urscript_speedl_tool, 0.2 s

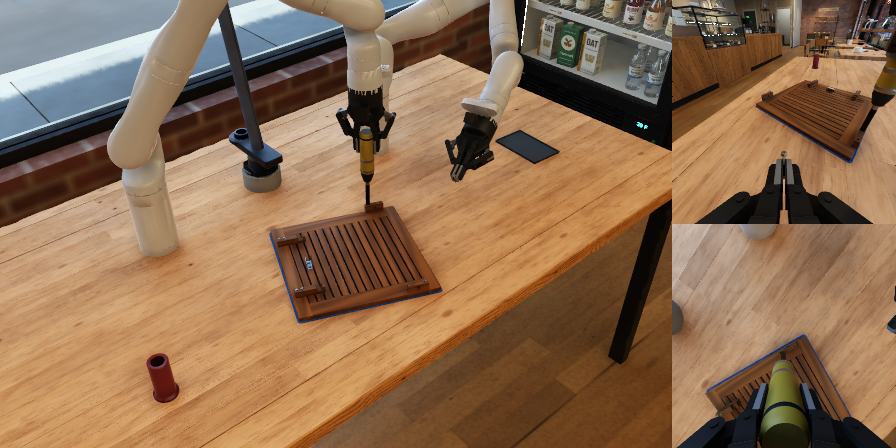R 39 803 1355, 2 100 1, 97 -1 -26, 33. L 257 903 1377, -47 47 -75, -84 1 54, 2. Camera 1770, -2 61 80, 100 4 0

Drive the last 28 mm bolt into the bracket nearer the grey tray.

speedl(in_tool([0.002, 0.001, -0.006, 0.00, 0.00, 0.00]), a=5) # right
rq_move(186) # right
speedl(in_tool([0.000, 0.000, 0.000, 0.00, 0.00, 0.00]), a=5) # left
rq_move(255) # left
